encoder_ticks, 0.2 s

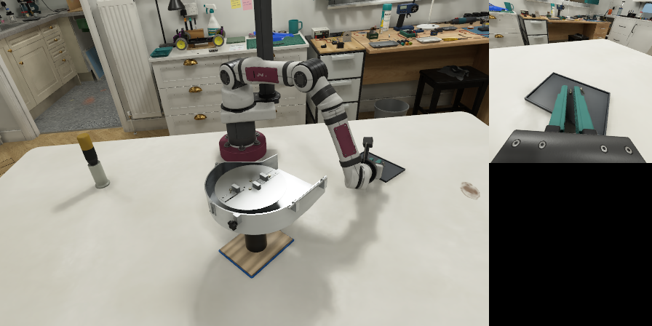R joints -41 74 78 38 93 0, 157 419 18, -78 51 -38, 54 84 0, 12. Camera 993 50 613, -83 -4 -56, 1 100 -9
1587,2894,2932,2475,3109,2042,12

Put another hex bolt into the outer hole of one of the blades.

1587,2899,2928,2477,3107,2041,12
